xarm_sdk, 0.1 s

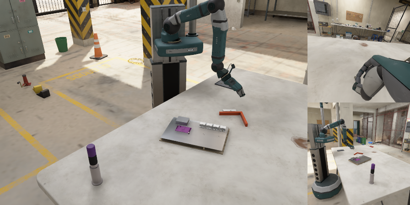R 418 367 60, -6 52 -85, 99 12 0, 0, tips 18 39 107, 19 52 108, 7 44 68. Base. Camera 1773 -338 815, -87 10 -48, 14 99 -4
arm.set_servo_cartesian([418.2, 366.7, 60.1, 180.0, -31.4, 97.1])
arm.set_gripper_position(0)
arm.move_thumb(17.8, 38.8, 106.7)
arm.move_index(19.0, 52.2, 108.4)
arm.move_middle(6.6, 43.6, 68.3)
base.move(0.0, 0.0, 0.0)

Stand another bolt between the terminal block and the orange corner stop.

arm.set_servo_cartesian([445.5, 334.1, 53.0, 180.0, -31.4, 92.6])
arm.set_gripper_position(3)
arm.move_thumb(18.4, 41.6, 105.3)
arm.move_index(19.3, 50.1, 107.3)
arm.move_middle(6.6, 43.6, 68.2)
